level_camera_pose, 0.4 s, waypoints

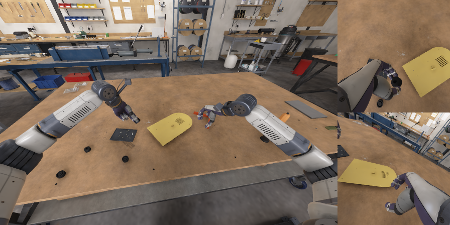R 192 436 443, -26 96 -3, -32 -6 95, 48, tips 15 16 125, 24 78 125, 6 78 126, -10 40 66, -21 39 59. L -178 422 442, 58 78 -21, 44 -53 -73, 25, tips 15 -26 124, 24 -66 126, 6 -65 125, -10 -43 56, -22 -42 51. Base. Head -8 40. Camera 588, 0 64 77, 100 0 0
R548609361474596497468494595048t500500500i500500500m500500500r500500500l500500500 L456605361558578479544447427025t500500500i500500500m500500500r500500500l500500500 B500500500 E500500

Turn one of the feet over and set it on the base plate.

R558611361499600501468499595048i499500500r500500499 L459614367525596486535478409010t502484496i499509497m500506498l501501500
